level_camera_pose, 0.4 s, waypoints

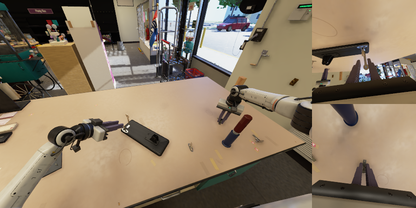R 457 559 488, 4 100 6, -80 0 60, 13. L -213 470 384, 44 59 68, -84 0 54, 28. Base. Head -14 40. Camera 575, 0 64 77, 100 0 0
R614640372504600506420500560013 L447618346544559568416500554028 B500500500 E500500

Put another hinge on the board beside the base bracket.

R614636372504600506420500560000
